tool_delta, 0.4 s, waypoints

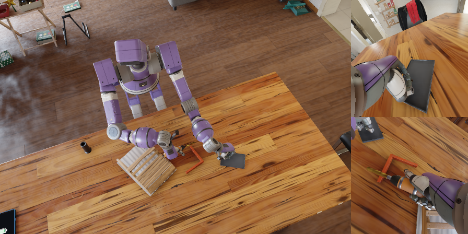R -130 1557 747, -12 83 55, 36 55 -75, 0, tips 66 96 78, 21 32 75, 5 28 62, -11 27 53. L 217 1623 717, 11 98 -18, -87 1 -49, 0, tips 18 -39 106, 19 -52 107, 6 -43 70, -10 -40 62. Base. Camera 2397, -6 84 53, 100 7 0

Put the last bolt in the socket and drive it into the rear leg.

R500500499500500500500t498500502i500500494m501502497r500502498 L501500495500500500500t501496498i501504498m500500496r500499496 B500500500
